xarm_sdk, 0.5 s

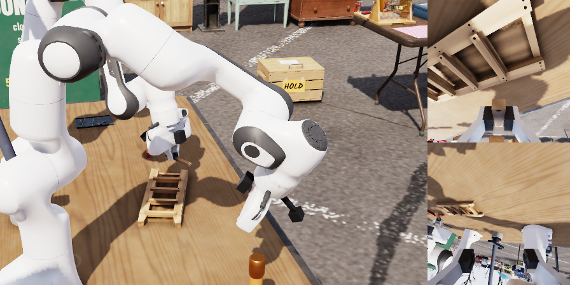R 509 -478 251, -28 48 -83, -58 -77 -25, 56. L 458 80 113, 14 -20 -97, 72 70 -4, 11. Camera 110 -1511 940, 26 86 -43, 96 -28 2
right.set_servo_cartesian([509.0, -478.3, 251.4, -163.0, 29.8, -28.5])
right.set_gripper_position(592)
left.set_servo_cartesian([457.9, 80.1, 112.6, -177.7, 14.0, 134.7])
left.set_gripper_position(116)

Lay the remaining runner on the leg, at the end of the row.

right.set_servo_cartesian([493.1, -566.3, 258.7, -177.1, 12.9, -48.5])
left.set_servo_cartesian([442.0, 139.0, 72.0, -180.0, 20.0, 156.3])
left.set_gripper_position(3)
